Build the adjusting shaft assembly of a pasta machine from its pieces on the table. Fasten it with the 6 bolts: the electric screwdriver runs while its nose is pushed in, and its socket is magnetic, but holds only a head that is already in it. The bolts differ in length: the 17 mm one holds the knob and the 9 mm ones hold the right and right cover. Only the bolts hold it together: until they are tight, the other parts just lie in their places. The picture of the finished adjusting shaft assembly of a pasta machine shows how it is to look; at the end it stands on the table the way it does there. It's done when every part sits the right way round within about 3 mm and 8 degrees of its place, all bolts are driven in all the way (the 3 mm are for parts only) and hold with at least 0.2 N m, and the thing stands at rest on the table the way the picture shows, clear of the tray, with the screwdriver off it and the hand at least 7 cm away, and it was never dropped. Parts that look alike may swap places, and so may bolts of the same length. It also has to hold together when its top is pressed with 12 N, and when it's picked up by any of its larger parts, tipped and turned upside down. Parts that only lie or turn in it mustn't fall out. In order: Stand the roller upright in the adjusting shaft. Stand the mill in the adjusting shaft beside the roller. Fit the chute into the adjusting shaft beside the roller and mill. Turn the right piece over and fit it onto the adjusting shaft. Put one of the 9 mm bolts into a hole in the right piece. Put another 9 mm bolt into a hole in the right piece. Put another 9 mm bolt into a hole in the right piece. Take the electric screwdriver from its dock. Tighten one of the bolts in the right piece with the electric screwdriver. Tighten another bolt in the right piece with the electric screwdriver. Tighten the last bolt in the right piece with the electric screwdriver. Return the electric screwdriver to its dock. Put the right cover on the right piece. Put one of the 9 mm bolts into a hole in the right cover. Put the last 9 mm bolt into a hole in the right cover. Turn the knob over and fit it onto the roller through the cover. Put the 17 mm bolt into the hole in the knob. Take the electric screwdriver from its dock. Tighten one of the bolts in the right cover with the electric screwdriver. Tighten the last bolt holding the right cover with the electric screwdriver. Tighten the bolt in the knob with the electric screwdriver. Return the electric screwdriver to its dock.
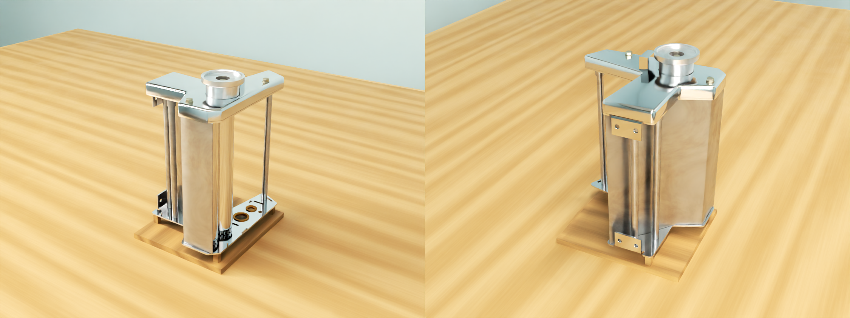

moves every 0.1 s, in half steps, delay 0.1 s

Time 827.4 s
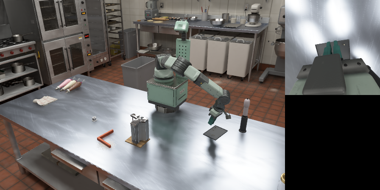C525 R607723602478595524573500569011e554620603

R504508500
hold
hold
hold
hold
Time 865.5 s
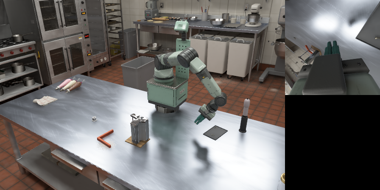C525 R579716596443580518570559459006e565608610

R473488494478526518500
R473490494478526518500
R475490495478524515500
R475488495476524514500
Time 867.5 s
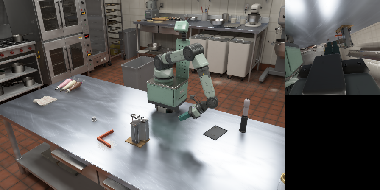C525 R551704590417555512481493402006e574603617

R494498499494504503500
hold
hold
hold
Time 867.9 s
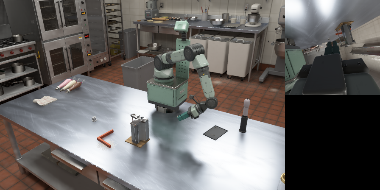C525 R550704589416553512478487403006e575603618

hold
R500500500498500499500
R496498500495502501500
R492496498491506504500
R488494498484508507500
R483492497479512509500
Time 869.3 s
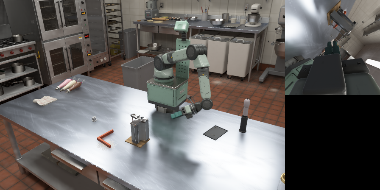C525 R538699587409541509464437431006e580603620

R477490496465512512500
R476488498465512512500
R474488497467512513500
R474488497467512513500
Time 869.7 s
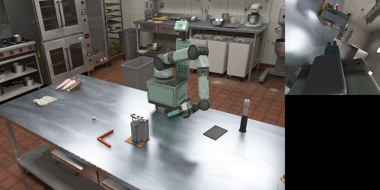C525 R532696586407535508465418454006e582604621

R474488497465512512500
R476490498466510511500
R477490496465510512500
R475488495465510512500
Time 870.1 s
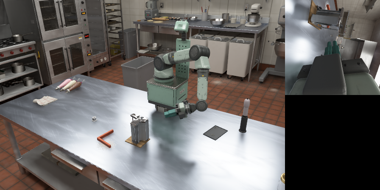C525 R527694586405529508470407479006e584606622

R475488495464508511500
R475488495464508511500
R475488495464508511500
R477488496466508511500
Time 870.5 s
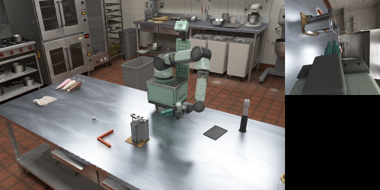C525 R521691585403522508478403508006e587609623

R477488496465506512500
R475490495464506511500
R475490495464506511500
R477490496464506511500
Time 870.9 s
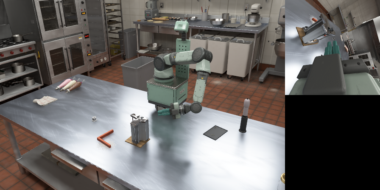C525 R516689584402516508487407535006e589612623

R477490496465504512500
R477488496464504511500
R477488496465504510500
R474488497464504511500
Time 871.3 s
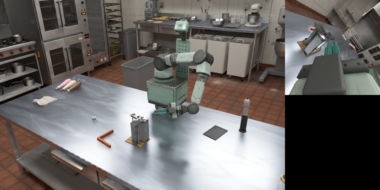C525 R511686583401510508497420559006e592616623

R474490497464504511500
R477490496464502511500
R478488494464502511500
R477490496464502511500
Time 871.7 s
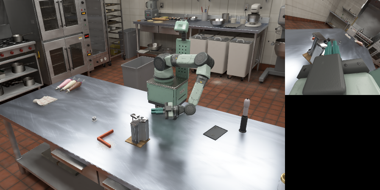C525 R505684582400504508504439579006e593621623

R477490496464502511500
R477490496465500510500
R477488496464500511500
R477488496464500511500
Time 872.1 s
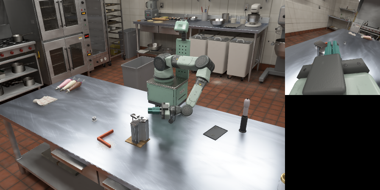C525 R500681581400498509509464593006e594626623

R477490496464500511500
R479496497469500510500
R478504499474500508500
R477512500480500507500
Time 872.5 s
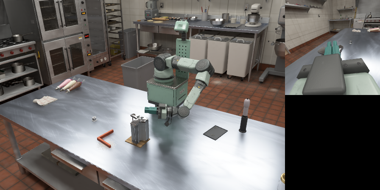C525 R495680580401493510511490599006e595632622

R478520501489500503500
R483522502495500501500
R488520500
R493512500
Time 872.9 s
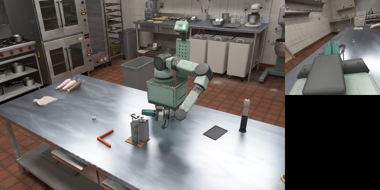C525 R491684580401491511512498599006e593639621

R497506501
hold
hold
hold
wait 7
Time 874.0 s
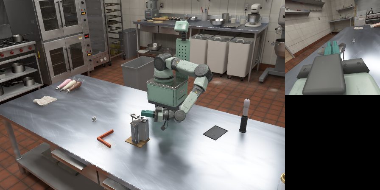C525 R490685580401491511511498599006e593640620

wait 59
R497502501
hold
R499502502
hold
hold
hold
hold
hold
hold
hold
R498502499
R498504499
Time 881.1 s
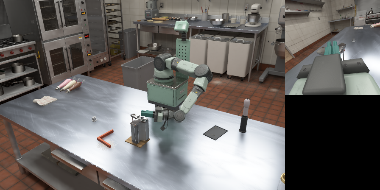C525 R490686581401491511511498599006e593640620

R500508500
R500510500
R500510500
R500500500
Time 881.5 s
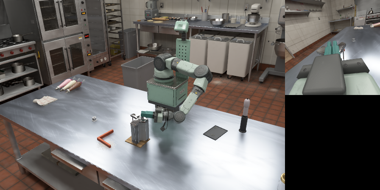C525 R490687580401491511512498599006e592642620

hold
hold
hold
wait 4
R501500498499500497500
